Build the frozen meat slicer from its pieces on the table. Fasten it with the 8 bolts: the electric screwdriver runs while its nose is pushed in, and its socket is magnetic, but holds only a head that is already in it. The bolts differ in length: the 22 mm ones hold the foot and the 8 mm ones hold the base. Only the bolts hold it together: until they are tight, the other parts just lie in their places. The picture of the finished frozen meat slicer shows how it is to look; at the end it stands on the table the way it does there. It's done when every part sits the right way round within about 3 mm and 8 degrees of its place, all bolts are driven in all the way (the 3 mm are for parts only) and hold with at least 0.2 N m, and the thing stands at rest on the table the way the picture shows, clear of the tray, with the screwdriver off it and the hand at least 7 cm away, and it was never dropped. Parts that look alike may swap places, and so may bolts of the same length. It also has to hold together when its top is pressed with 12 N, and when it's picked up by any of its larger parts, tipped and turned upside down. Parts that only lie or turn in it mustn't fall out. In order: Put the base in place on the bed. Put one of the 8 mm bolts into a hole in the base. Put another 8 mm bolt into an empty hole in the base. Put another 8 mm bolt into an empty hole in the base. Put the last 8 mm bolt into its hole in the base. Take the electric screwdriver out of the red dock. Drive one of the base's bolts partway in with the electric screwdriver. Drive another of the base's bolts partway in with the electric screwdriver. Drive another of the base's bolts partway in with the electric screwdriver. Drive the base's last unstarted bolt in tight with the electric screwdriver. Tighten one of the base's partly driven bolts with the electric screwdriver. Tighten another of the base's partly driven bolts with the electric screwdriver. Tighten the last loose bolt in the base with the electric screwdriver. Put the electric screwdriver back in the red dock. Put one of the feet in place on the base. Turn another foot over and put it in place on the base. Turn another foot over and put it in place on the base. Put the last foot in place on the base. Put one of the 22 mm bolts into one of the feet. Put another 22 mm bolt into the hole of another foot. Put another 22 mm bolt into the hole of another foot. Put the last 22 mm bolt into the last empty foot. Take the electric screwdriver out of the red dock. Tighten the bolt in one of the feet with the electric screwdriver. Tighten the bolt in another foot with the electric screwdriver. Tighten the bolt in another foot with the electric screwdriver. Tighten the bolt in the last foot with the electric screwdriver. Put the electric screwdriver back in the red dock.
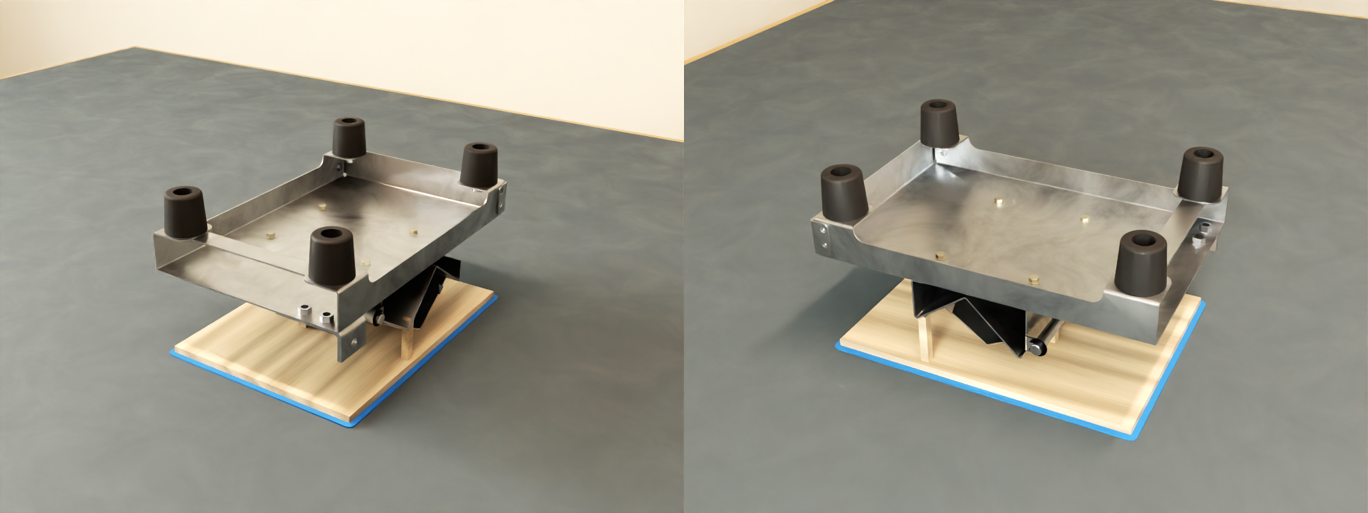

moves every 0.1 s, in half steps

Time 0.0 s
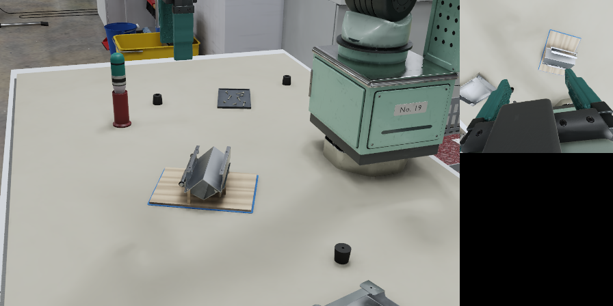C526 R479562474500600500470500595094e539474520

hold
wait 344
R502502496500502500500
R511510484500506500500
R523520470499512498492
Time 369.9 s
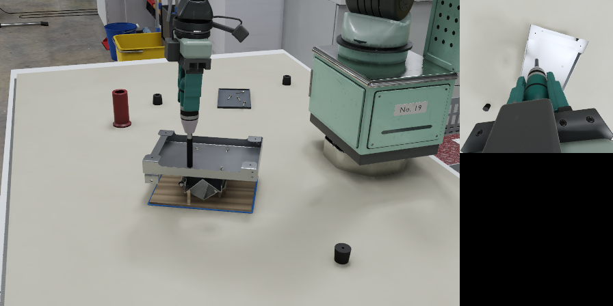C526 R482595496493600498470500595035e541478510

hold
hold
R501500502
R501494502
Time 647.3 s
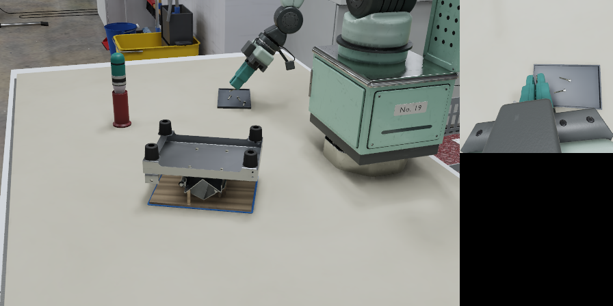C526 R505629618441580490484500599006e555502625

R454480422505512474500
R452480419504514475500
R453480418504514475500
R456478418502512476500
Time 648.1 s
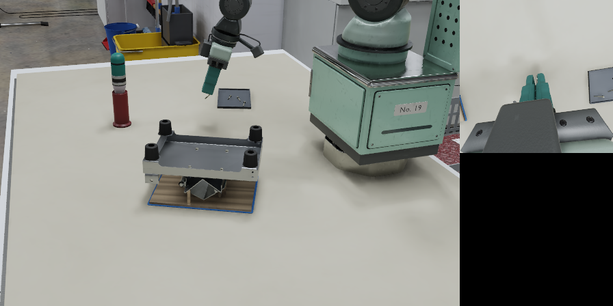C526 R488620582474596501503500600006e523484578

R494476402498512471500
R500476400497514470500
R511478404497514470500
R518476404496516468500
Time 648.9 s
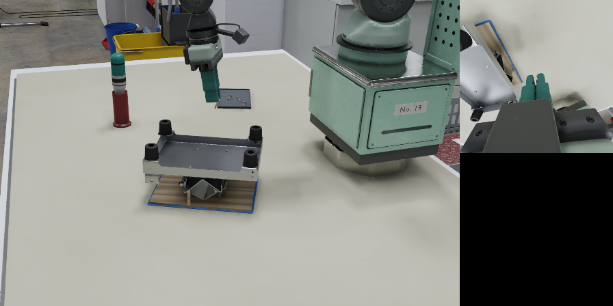C526 R495609540519598496524499597006e521480547

R548474417490516467500
R546474425490516470500
R542480439491514474500
R538486447490510477500
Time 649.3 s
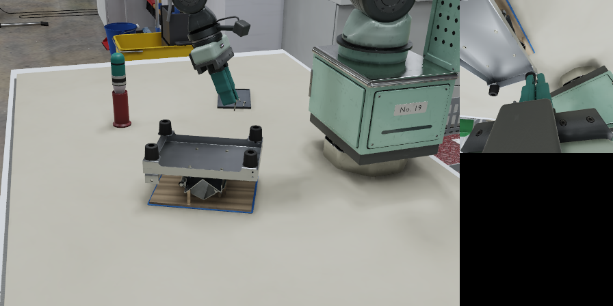C526 R504604524538592486535499594006e521480544

R533496460494508482500
R526510475497504490500
R516514488498502497500
hold
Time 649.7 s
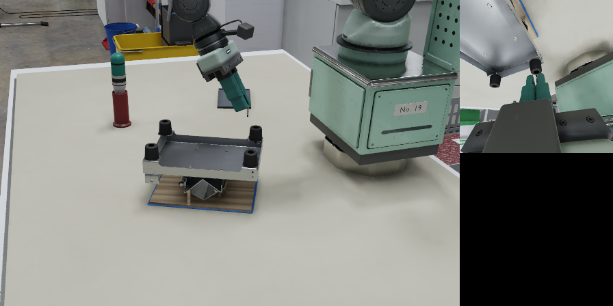C526 R510605518545587482538499592006e519482543

R500502500
hold
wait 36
R505504496
R511508494
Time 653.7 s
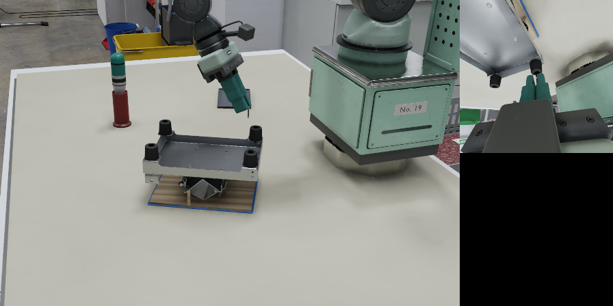C526 R510606518545588482538500592006e519482543

R517512492
R518514491
R515518494
R509518496
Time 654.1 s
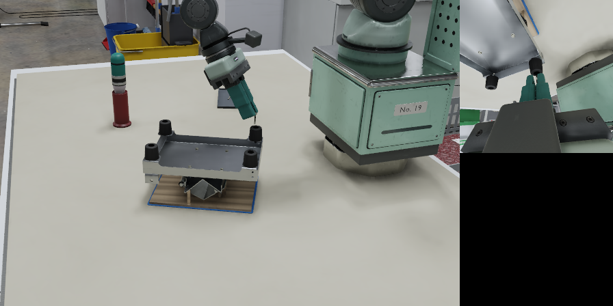C526 R513609516545587482538500592006e518483542

R504516499
R500514500
hold
hold
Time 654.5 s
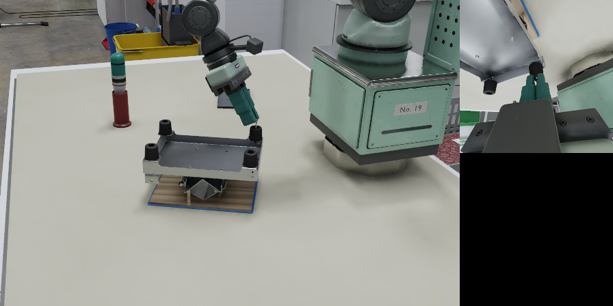C526 R514612516545587482538499592006e516485542

R500500500
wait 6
R500502500
hold
R500502500
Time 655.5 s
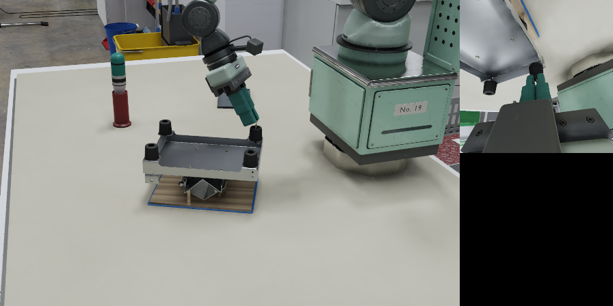C526 R514612516545587482538500592006e516486542

R500502500
hold
R500502500
R500502500
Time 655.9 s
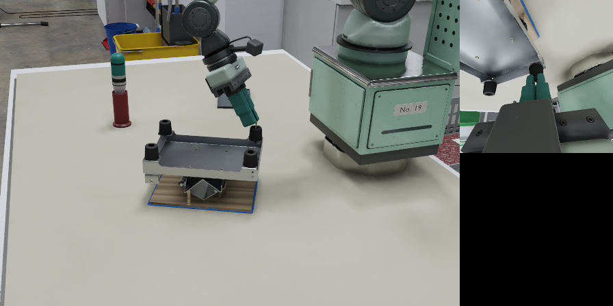C526 R514612516545587482538500592006e515486541

R500502500
R500502500
R500502500
R500502500
R500502500
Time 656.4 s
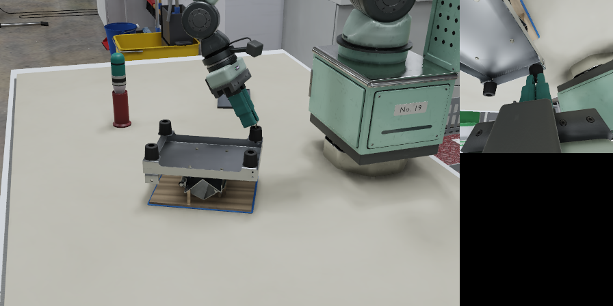C526 R514613516545587482538500592006e515486541

R500504500
hold
R500502500
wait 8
R500504500
hold
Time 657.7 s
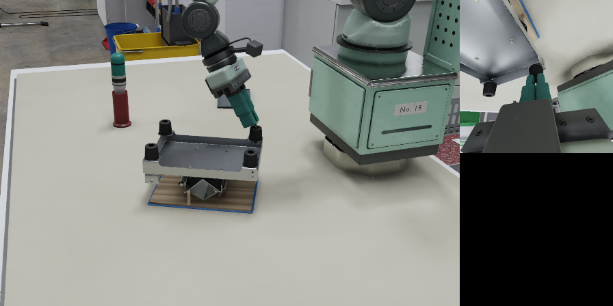C526 R514613516545587482538499592006e515486541

hold
hold
R500502500
hold
R500502500
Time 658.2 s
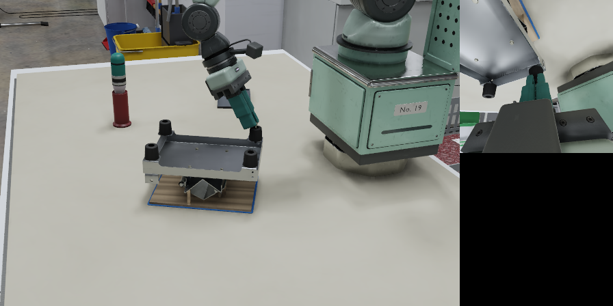C526 R514614516545587482538500592006e515487541

hold
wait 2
Re503498488
hold
hold
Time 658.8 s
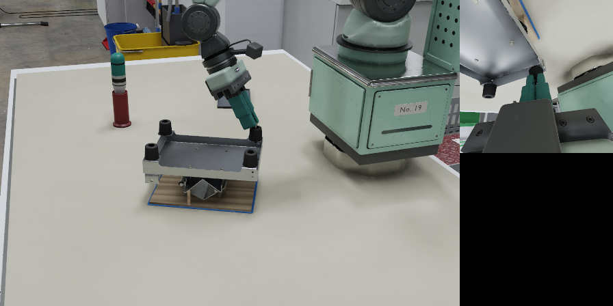C526 R514614516545587482538500592006e515487540

R500500500500500500514
R500500500500500500503
R500500500500500500506
hold
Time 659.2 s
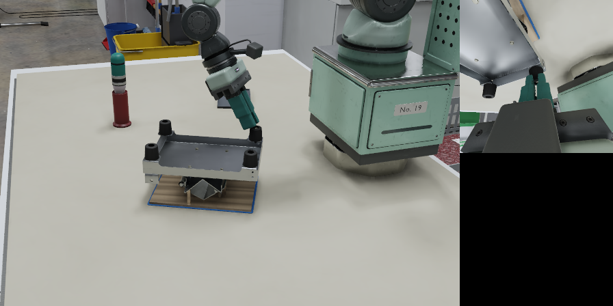C526 R514614516545588482538500592008e515487540

hold
hold
hold
hold
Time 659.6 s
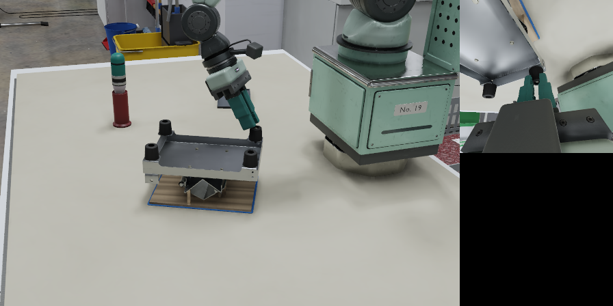C526 R514614516545588482538500592012e515487540

hold
hold
hold
hold
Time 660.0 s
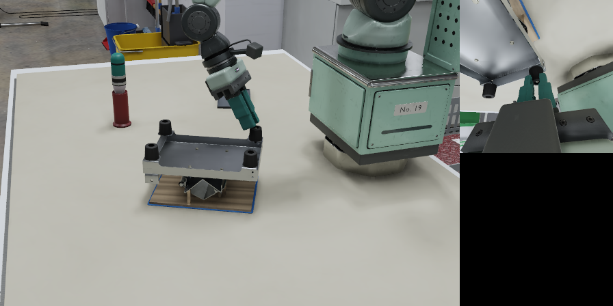C526 R514614516545587482538500592012e515487540

hold
hold
hold
hold
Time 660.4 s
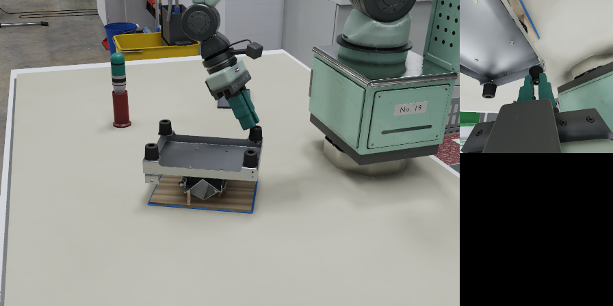C526 R514614516545588482538500592012e515487540

hold
hold
hold
hold
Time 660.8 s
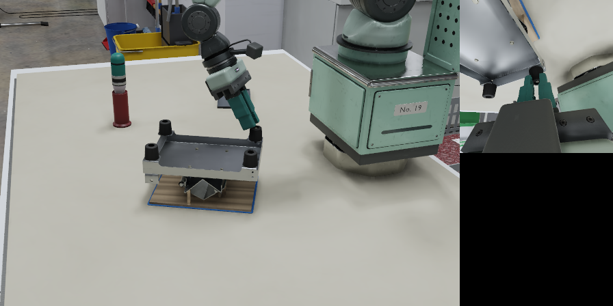C526 R514614516545587482538500592012e515487540

hold
hold
hold
hold
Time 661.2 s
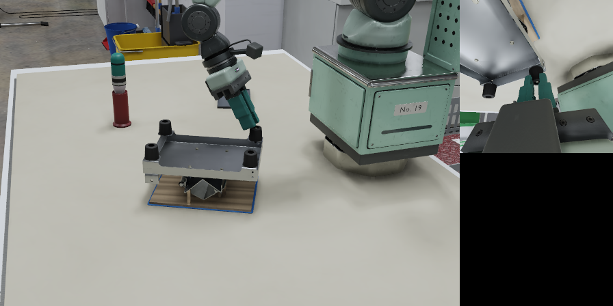C526 R514614516545587482538500592012e515487540

hold
hold
hold
hold
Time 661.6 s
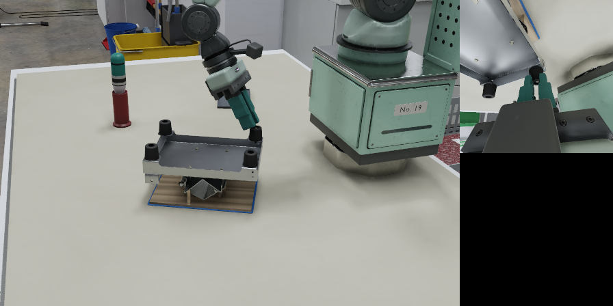C526 R514614516545587482538500592012e515487540

hold
hold
hold
hold
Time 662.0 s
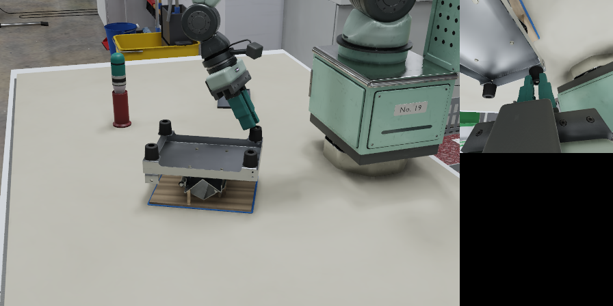C526 R514614516545587482538500592012e515487540

hold
hold
hold
hold
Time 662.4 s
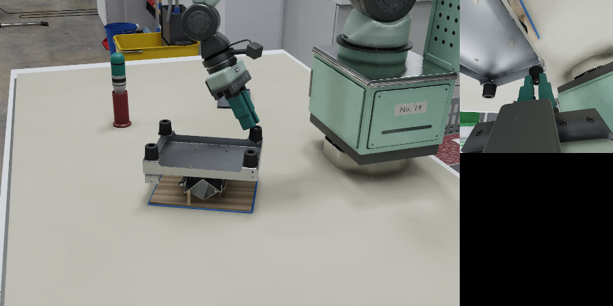C526 R514614516545587482538500592012e515487540

hold
hold
hold
hold
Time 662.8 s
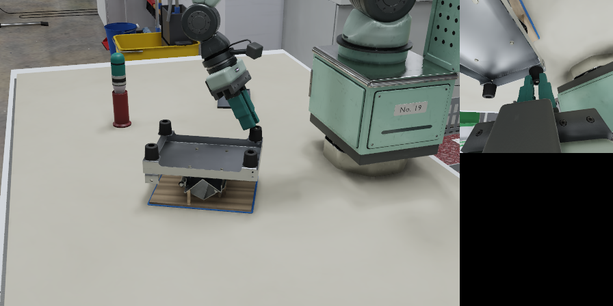C526 R514614516545587482538500592012e515487540

hold
hold
hold
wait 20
R497494502500498500500
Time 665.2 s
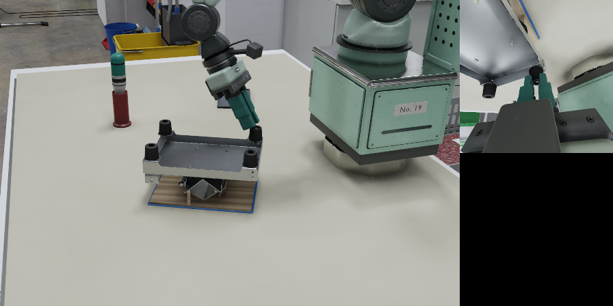C526 R514614516545587482538500592012e515487540

R492482509500494500500
R480482523501488502500
R464496539502478503500
R454508552501470504500
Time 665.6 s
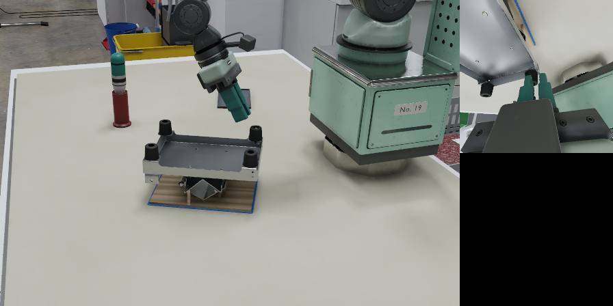C526 R508612522545588488527499596012e516486540

R450514563500466507500
R450516567502466509500
R452516573501464512500
R456516575501464514500
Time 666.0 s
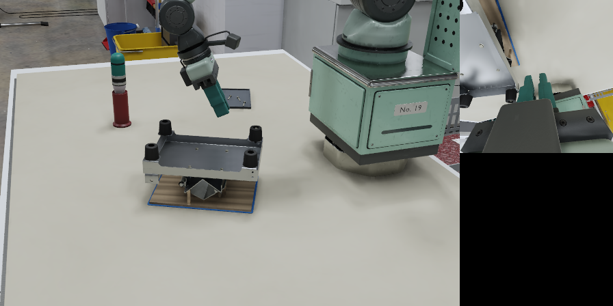C526 R498615537540591499501500600012e512489543

R460516577499464516500
R466516575500466517500
R470516577497468520500
R478514577496470521500
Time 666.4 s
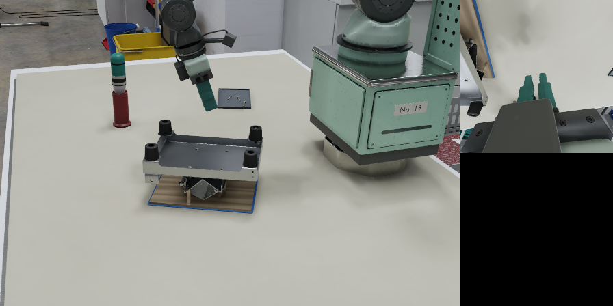C526 R491618554528596506477500597012e512489549

R482514579494470522500
R489512578494470522500
R497512582492472523500
R503512580490472523500
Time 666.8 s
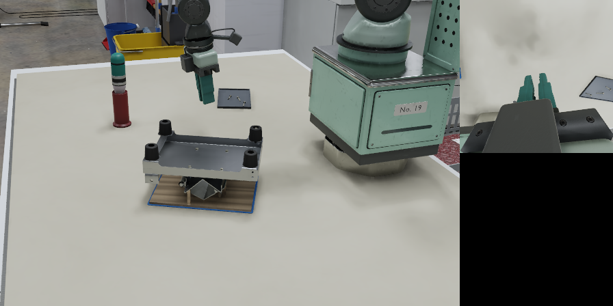C526 R489621571510599505457500590012e514488561

R510512583488472524500
R514512579487474522500
R520514580484476522500
R523514578482476523500
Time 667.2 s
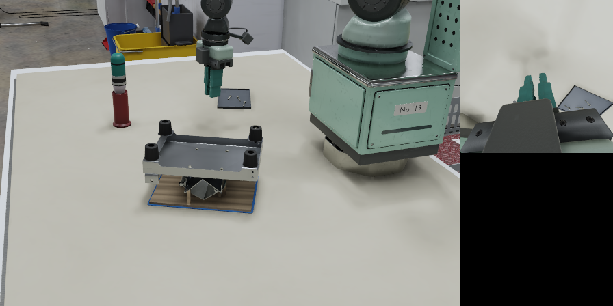C526 R492624588494600495440500580012e522488584

R528512577482476523500
R529512576481476522500
R530510573478476521500
R527510570477478520500
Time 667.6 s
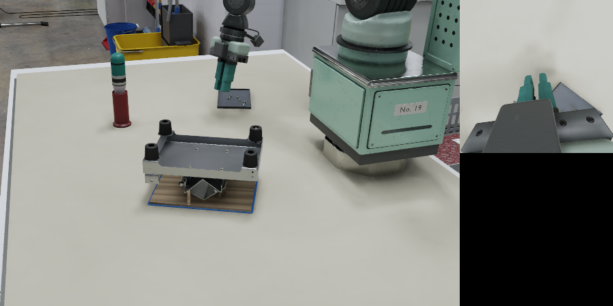C526 R498626603481596479427500568012e544496615

R527508570477480520500
R526508565477480520500
R525510566474480519500
R518510561473480518500
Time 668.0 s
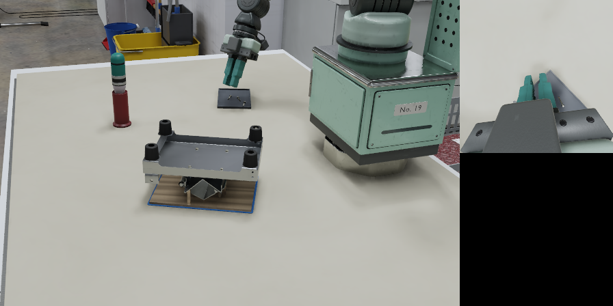C526 R504628617473587459417501556012e574515636

R513510558473480518500
R508510554472480516500
R502512553471480514500
R499510546472482513500
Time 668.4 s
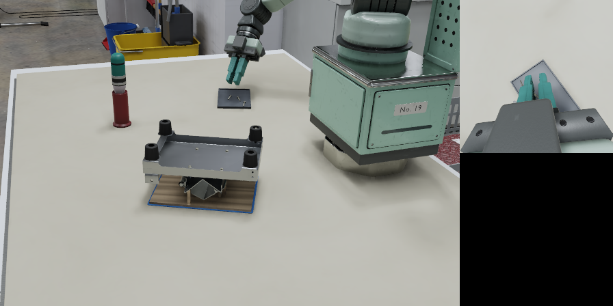C526 R505630629471573438410501543012e585538642

R498510541474484512500
R498510537477484510500
R496508531482486509500
R497510522486490505500
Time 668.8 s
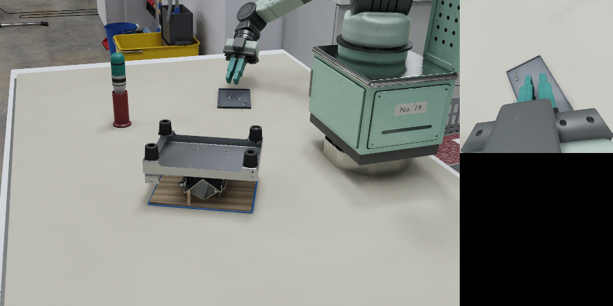C526 R505632636473560425406500533012e580553643

R499514516491496504500
R499514506494498502500
R500508503
hold
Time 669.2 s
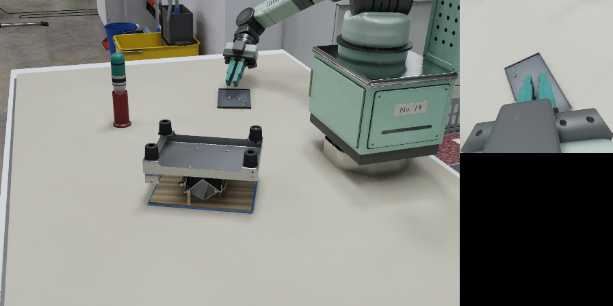C526 R505634637474557422405500532012e577559642

hold
hold
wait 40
R499506496
R497514492500498500500
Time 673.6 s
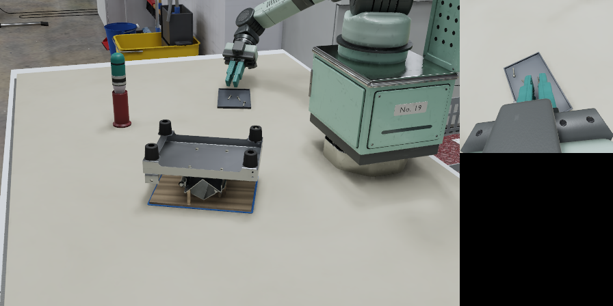C526 R504635637474557422405500532012e577559642

R496520488
R496520488
R497518492
R498516497501498502500
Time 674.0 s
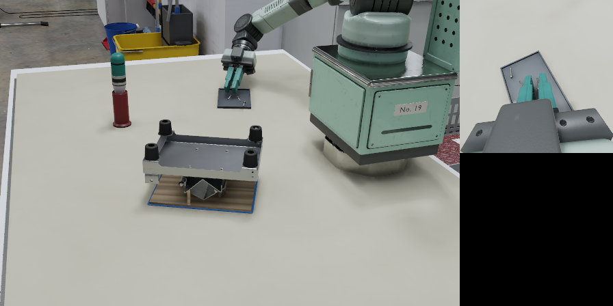C526 R503639635475557422405500531012e576561642

R500512500
R500504500500500500500
hold
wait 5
R500502500
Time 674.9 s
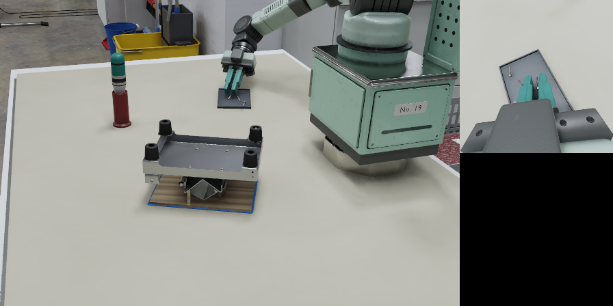C526 R503640635475557422405500530012e575562642

hold
R500504500
hold
R500504500
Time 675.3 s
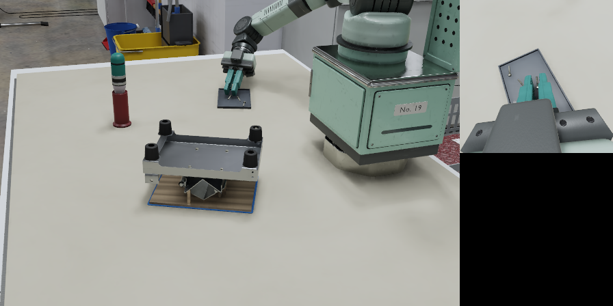C526 R503640635475557422405500530012e575563642

hold
R500504500
hold
R500502500
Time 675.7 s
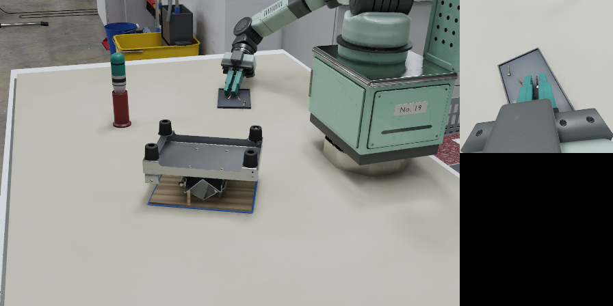C526 R503641635475557422405500530012e575563642

hold
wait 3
Re488482501
hold
hold
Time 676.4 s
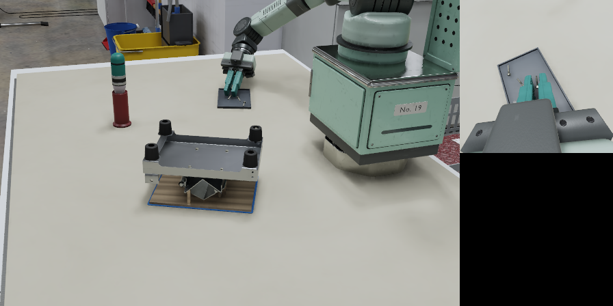C526 R503641635475557422405500530012e573561642

hold
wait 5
R500500500500500500488
hold
hold
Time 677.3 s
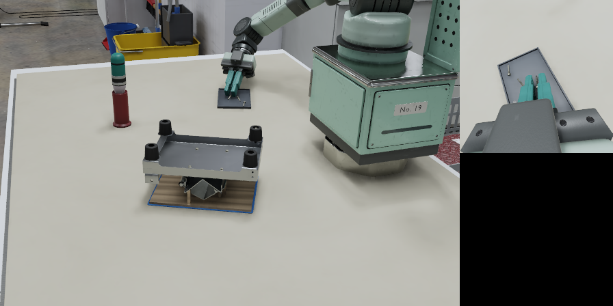C526 R503641635475557422405500530006e573561642

hold
hold
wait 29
R499490496502500499500
R497474490503502498500
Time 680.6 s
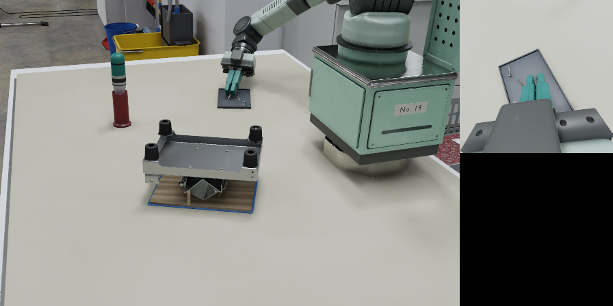C526 R503640634475558422405500530006e574560642

R490466473510508497500
R481468452516512495500
R475472434521516492500
R472476426524518489500
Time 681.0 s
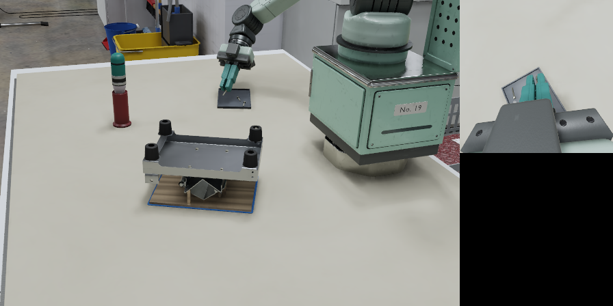C526 R499633624471568433408500540006e578546643

R470476420529518488500
R470476420528518487500
R470476420525520486500
R470476420525520486500
